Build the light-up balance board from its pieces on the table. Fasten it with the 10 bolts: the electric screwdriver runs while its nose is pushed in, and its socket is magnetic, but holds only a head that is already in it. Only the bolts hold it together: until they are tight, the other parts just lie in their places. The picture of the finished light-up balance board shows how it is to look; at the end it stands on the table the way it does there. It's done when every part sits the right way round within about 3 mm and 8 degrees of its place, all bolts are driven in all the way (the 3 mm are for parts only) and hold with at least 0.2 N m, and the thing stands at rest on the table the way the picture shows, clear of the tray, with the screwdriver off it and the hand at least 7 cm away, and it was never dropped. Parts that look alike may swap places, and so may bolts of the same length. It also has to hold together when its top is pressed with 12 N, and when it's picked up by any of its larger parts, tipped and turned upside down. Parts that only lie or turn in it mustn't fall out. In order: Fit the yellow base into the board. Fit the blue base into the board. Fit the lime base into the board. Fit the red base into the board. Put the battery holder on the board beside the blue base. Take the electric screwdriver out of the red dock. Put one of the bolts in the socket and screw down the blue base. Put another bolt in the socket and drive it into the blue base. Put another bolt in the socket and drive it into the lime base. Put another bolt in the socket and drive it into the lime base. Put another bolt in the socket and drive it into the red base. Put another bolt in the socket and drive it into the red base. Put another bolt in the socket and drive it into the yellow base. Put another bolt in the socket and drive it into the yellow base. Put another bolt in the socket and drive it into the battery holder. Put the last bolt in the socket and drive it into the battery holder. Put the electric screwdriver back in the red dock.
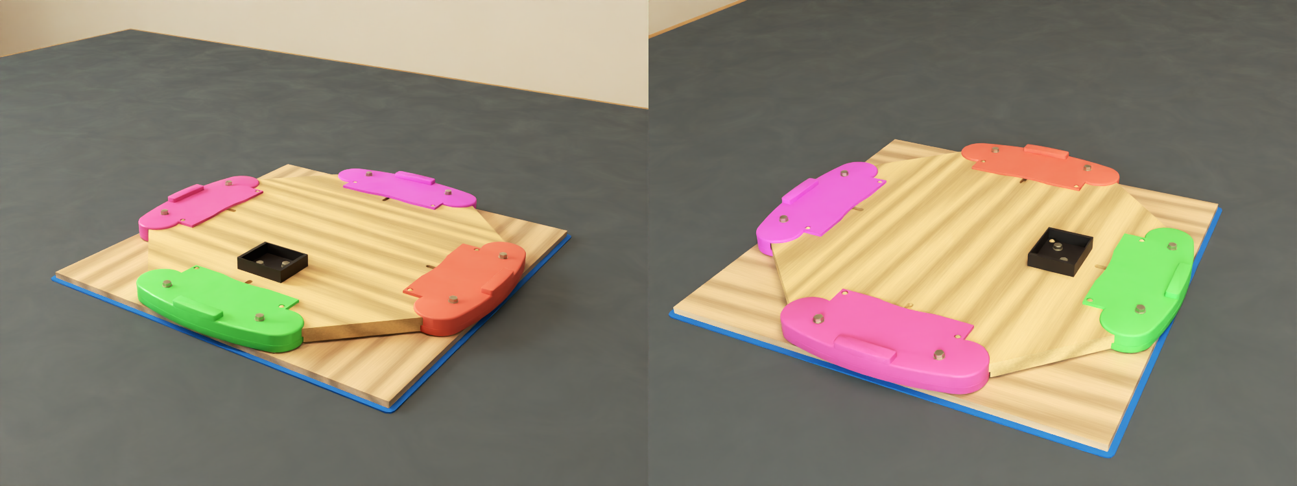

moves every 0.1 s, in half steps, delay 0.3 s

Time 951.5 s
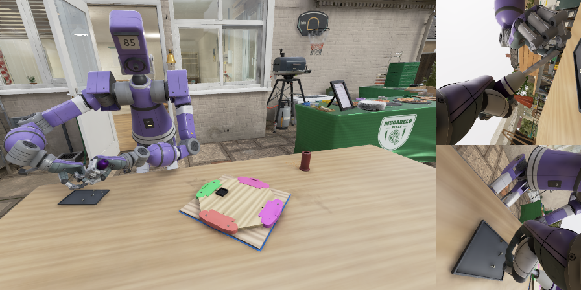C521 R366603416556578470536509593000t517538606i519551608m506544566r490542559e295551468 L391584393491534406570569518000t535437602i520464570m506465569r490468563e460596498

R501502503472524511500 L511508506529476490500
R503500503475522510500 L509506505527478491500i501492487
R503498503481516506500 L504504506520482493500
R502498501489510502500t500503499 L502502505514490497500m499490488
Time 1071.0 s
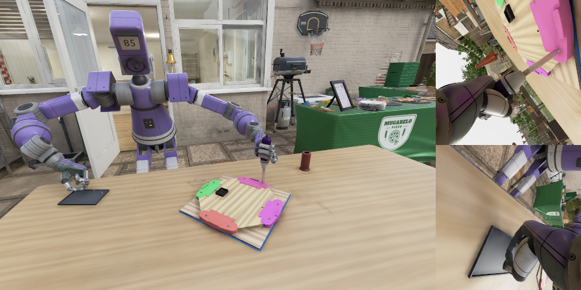C521 R361607417541572443552533579000t517540606i519550607m506544566r490542559e286541476 L556573412570507429571496570000t535436602i520463568m505464568r491467562e521556533

hold
L500514500
Lm501489491
hold
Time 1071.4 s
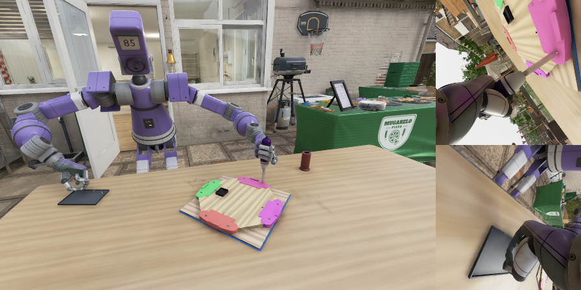C521 R361607417541572443552533579000t517540606i519550607m506544566r490542559e286541476 L556575412570508429571496570000t535436602i520463568m505464568r491467562e521557533

hold
hold
hold
hold
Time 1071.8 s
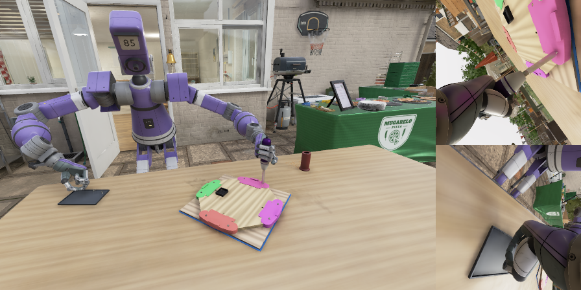C521 R361607417541572443552533579000t517540606i519550607m506544566r490542559e286541476 L556575412570508429571496570000t535436602i520463569m506464568r491467562e521557533

L499510502
hold
hold
hold
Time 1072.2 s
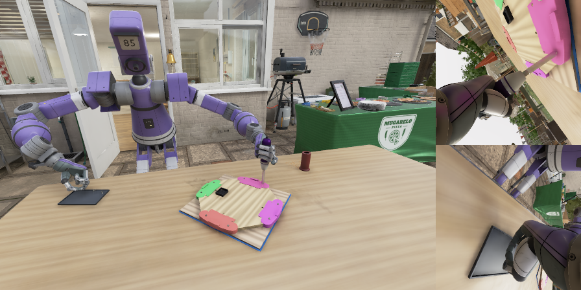C521 R361607417541572443552533579000t517540606i519550607m506544566r490542559e286541476 L556575412570508429571496570000t535436602i520463569m506464568r491467562e521557533

hold
Lm500489491
hold
hold
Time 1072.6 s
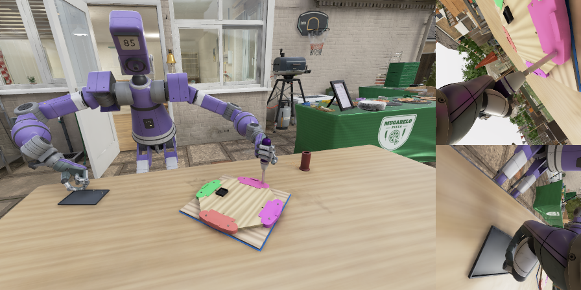C521 R361607417541572443552533579000t517540606i519550607m506544566r490542559e286541476 L556575412570508429571496570000t535436602i520463569m506464568r491467562e521557533

hold
hold
hold
Lm499489491
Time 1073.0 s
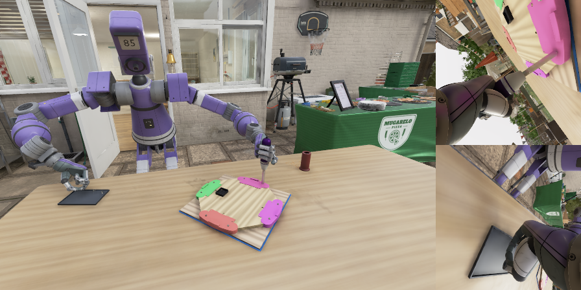C521 R361607417541572443552533579000t517540606i519550607m506544566r490542559e286541476 L556575412570508429571496570000t535436602i520463569m506464568r491467562e521557533

hold
hold
hold
L500510500
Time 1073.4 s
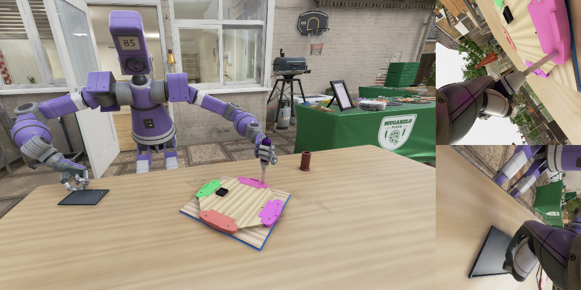C521 R361607417541572443552533579000t517540606i519550607m506544566r490542559e286541476 L556575412570508429571496570000t535436602i520463569m505464568r491467562e521557533

hold
hold
hold
L500510500m500490491r499489491
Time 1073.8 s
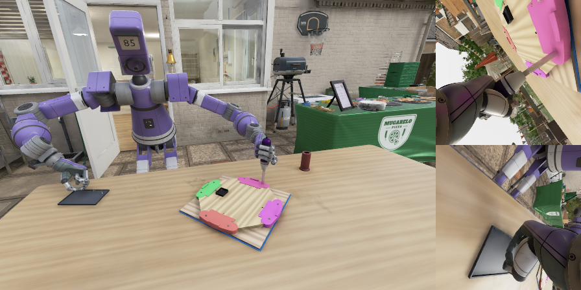C521 R361607417541572443552533579000t517540606i519550607m506544566r490542559e286541476 L556575412570508429571496570000t535436602i520463569m505464568r491467562e520557533

hold
hold
Lm501489491
hold
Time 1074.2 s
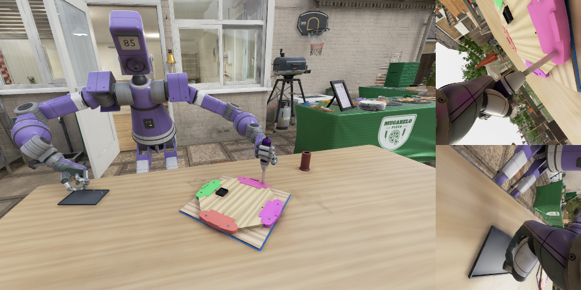C521 R361607417541572443552533579000t517540606i519550607m506544566r490542559e286541476 L556575412570508429571496570000t535436602i520463568m505464568r491467562e521557533

hold
Lm500489492
hold
Lr499489492
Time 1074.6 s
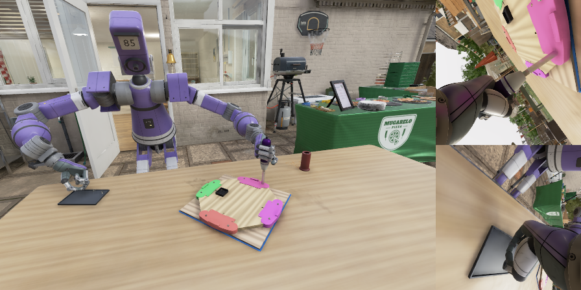C521 R361607417541572443552533579000t517540606i519550607m506544566r490542559e286541476 L556575412570508429571496570000t535436602i520463568m506464568r491468562e521557533

hold
hold
hold
hold
L499510502
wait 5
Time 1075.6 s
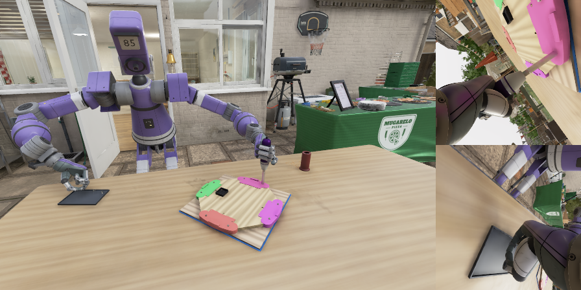C521 R361607417541572443552533579000t517540606i519550607m506544566r490542559e286541476 L556575412570508429571496570000t535436602i520463568m506464568r491467562e520557533

Lm500490491
hold
hold
L500510500
hold
hold
Lr500489492
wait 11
Lr499489491
hold
hold
hold
hold
hold
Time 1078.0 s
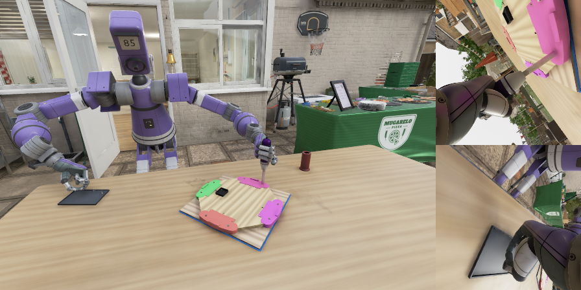C521 R361607417541572443552533579000t517540606i519550607m506544566r490542559e286541476 L556575412570508429571496570000t535436602i520463568m506464568r491467562e521557533

Lm499490491
hold
hold
hold
hold
hold
Lm500489491r499489492
Li502493490
hold
hold
Lm501490491
hold
hold
Li501493489
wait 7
Lm500489491
hold
Li500493489
Lr499489491
Lm499490491
hold
Li501493489
hold
hold
hold
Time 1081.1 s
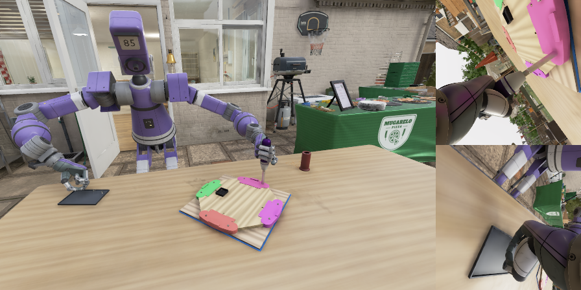C521 R361607417541572443552533579000t517540606i519550607m506544566r490542559e286541476 L556575412570508429571496570000t535436602i520463568m505464568r491467562e520557533

hold
Lm501489491
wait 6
Li502493489
hold
hold
hold
Li501493489
hold
Lm499489491r500489491
hold
hold
hold
R502500501502504501500
R506498502506512500500
R512498502510520502500
R519498505516532502500
R523500507520542503500 Lm500489492
R525502507523546502500
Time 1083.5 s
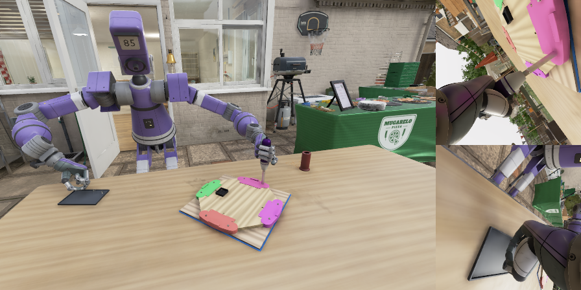C521 R362607417537573443556531577000t517540606i519550607m506544566r490542559e286541476 L556575412570508429571496570000t535436602i520463568m505464568r491467562e521557533

R526502505525548503500 Lr499489492
R525502503525548503500
R524500505523546502500 Lm501490491
R524500505523546502500
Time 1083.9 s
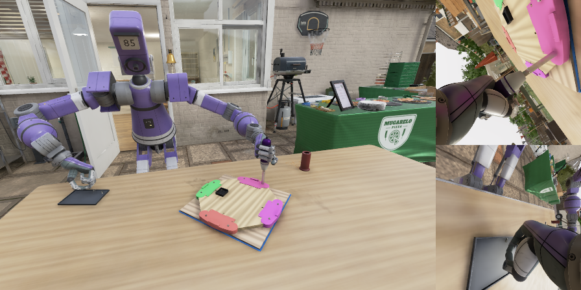C521 R366608419517583447579521558000t517540606i519550607m506544566r490542559e288542474 L556575412570508429571496570000t535436602i520463568m505464568r491467562e521557533

R524502505522546500500 Li500493489
R522502504522546498500e510504485
R521502506521546495500
R520502503519544490500 Li501493489
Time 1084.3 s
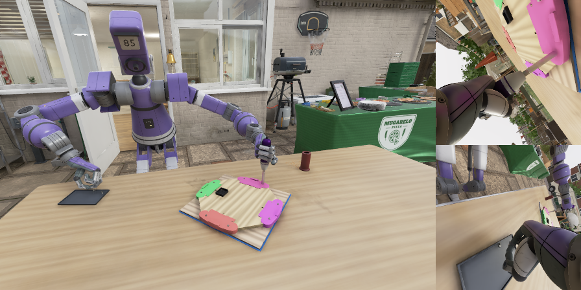C521 R370608420500591458593515533000t517540606i519550607m506544566r490542559e290545471 L556575412570508429571496570000t535436602i520463569m506464568r491467562e521557533

R521504506518544487500 Lm500490491r499489491
R519502505518548485500
R521502506519550484500
R522502504520552482500
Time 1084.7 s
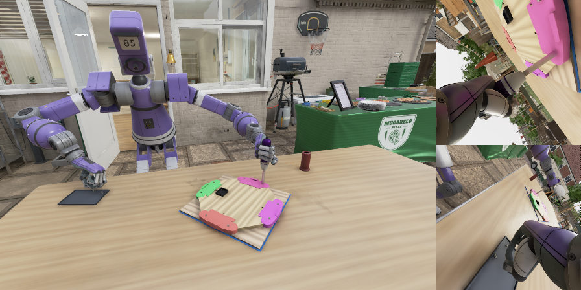C521 R374609421494596472600507503000t517540606i519550607m506544566r490542559e292546470 L556575412570508429571496570000t535436602i520463569m506464568r491467562e521557533

R520504503519550484500
R518504503518548485500
R516504504514540486500
R511508504511532489500
